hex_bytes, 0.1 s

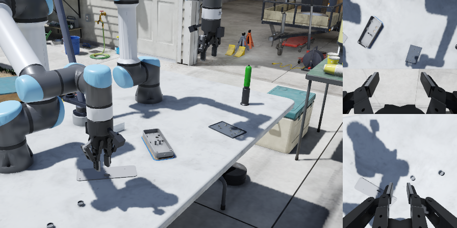R -197 606 1025, 0 100 0, -67 -1 -74, 30. L 161 398 1528, 0 100 0, 56 0 83, 85. Camera 758, 1 40 92, 100 -2 0

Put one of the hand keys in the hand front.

8068858DF8127F282DA51800800800800800800000
